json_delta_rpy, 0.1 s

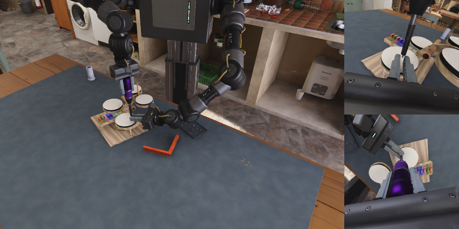R 497 -108 257, 0 0 -100, 77 -63 -1, 35. L 499 -96 102, -8 -97 -23, -100 8 0, 8. Camera 1305 314 823, -76 -20 -62, -26 96 0

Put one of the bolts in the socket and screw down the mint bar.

{"right": {"position": {"x": 0.5, "y": -4.6, "z": 3.4}, "grip": 0.23}, "left": {"grip": 0.08}}
